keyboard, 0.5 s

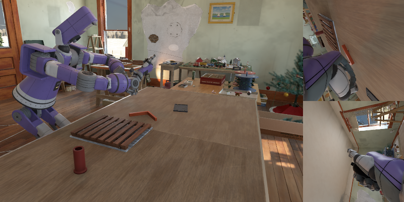R -34 129 1405, -12 -67 74, 99 -4 13, 0, tips 66 95 79, 21 34 77, 5 29 63, -11 28 60. L -85 381 1448, 91 40 -9, 25 -36 90, 0, tips 18 -40 106, 19 -52 108, 7 -45 63, -10 -43 56. Base. Camera 1237, 1 29 96, 100 -2 0

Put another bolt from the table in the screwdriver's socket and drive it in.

R> d3 f25 w39 i2 q2 L> index 1 1 -1
